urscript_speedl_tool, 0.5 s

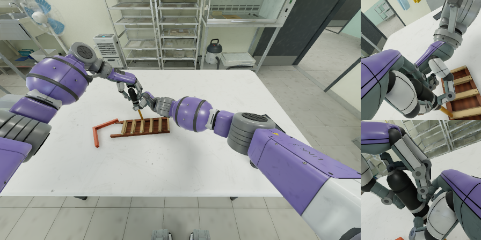R -227 409 448, -87 48 2, 2 0 100, 14, tips 18 26 107, 18 65 107, 6 45 63, -10 43 56. L -217 361 447, 6 100 0, -93 6 -36, 22, tips 16 -24 124, 24 -62 125, 6 -61 125, -10 -43 56. Base. Head 0 50. Camera 1308, 0 77 64, 100 0 0

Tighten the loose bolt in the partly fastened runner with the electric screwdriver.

speedl(in_tool([0.000, 0.000, 0.000, 0.00, 0.00, 0.00]), a=5) # right
rq_move(206) # right
set_thumb([0.001, -0.039, 0.014]) # right
set_index([-0.005, 0.036, 0.014]) # right
set_middle([0.000, 0.000, 0.000]) # right
set_ring([0.000, 0.000, 0.000]) # right
speedl(in_tool([0.000, 0.000, 0.000, 0.00, 0.00, 0.00]), a=5) # left
rq_move(237) # left
set_thumb([0.000, 0.000, 0.000]) # left
set_index([0.000, 0.000, 0.000]) # left
set_middle([0.000, 0.000, 0.000]) # left
set_ring([0.000, 0.000, 0.000]) # left
set_base([0.000, 0.000, 0.000])
set_head([0.00, 0.00])
